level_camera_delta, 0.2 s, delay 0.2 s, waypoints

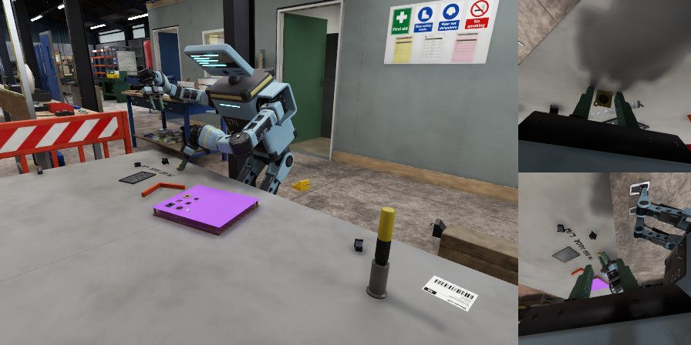R -583 228 1833, 33 86 -38, 71 4 71, 42. L -404 504 1572, -47 88 -5, 1 -5 -100, 38. Base. Camera 523, 0 32 95, 100 0 0

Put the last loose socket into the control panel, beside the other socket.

R500499500 L500501500500500500462 B500500500
